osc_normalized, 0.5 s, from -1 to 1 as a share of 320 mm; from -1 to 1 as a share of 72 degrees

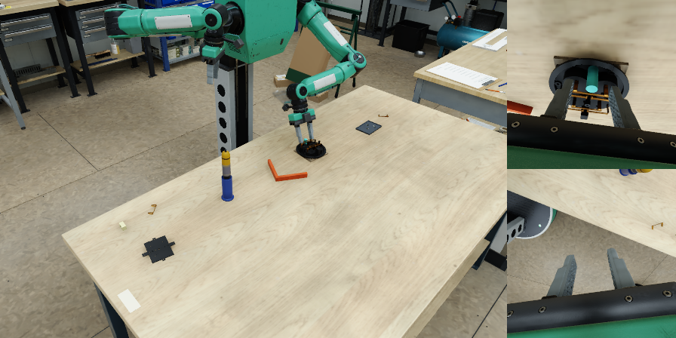R 329 -488 408, -8 -6 -99, 54 -84 1, 42. L 461 -93 52, 40 -7 -91, 21 98 1, 49. Base. Camera 1372 -1287 960, -58 56 -59, 69 72 0

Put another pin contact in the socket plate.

[0.000, 0.000, 0.000, 0.000, 0.000, 0.000, 0.23, -0.002, 0.002, 0.003, 0.000, 0.000, 0.000, -0.16, 0.000, 0.000, 0.000]
